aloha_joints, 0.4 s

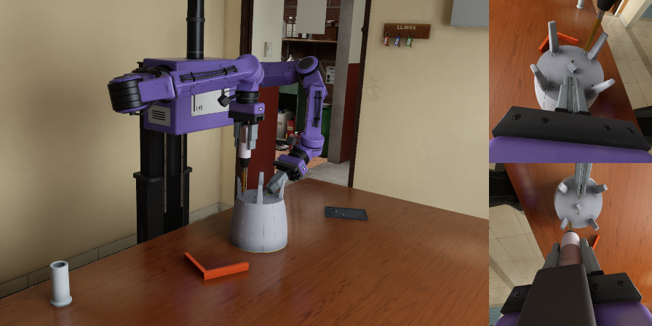R joints 91 55 101 117 52 125 107, 435 -190 305, 0 0 -100, 100 3 0, 35. L joints 103 11 44 86 28 -36 76, 475 -101 160, -14 -81 -57, -99 17 0, 2. Torso joints 786. Base. Camera 1288 -1297 619, -59 77 -26, 79 62 4
[1.804, 0.199, 0.769, 1.501, 0.497, -0.625, 1.335, 0.02, 1.585, 0.968, 1.767, 2.047, 0.913, 2.181, 1.869, 0.38, 0.786, 0.000, 0.000, 0.000]

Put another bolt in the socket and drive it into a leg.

[1.801, 0.195, 0.765, 1.498, 0.496, -0.625, 1.336, 0.06, 1.582, 0.966, 1.768, 2.055, 0.913, 2.179, 1.880, 0.27, 0.786, 0.000, 0.000, 0.000]
